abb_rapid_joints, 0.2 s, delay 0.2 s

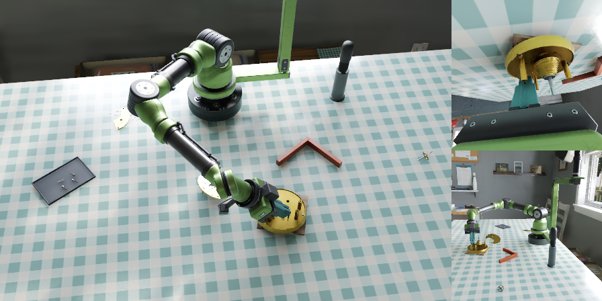R joints 45 80 80 88 -58 70 -90, 468 129 817, -8 68 -73, -99 -11 0, 2. Camera 1229 -98 1974, -64 7 -76, 11 99 0
MoveAbsJ [45.2,80.0,79.5,87.7,-58.0,70.2,-90.0], vmax, fine, tool0;
g_MoveTo 2.0;

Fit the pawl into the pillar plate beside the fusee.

MoveAbsJ [45.1,80.3,79.2,87.7,-58.1,69.8,-90.1], vmax, fine, tool0;
g_MoveTo 0.0;
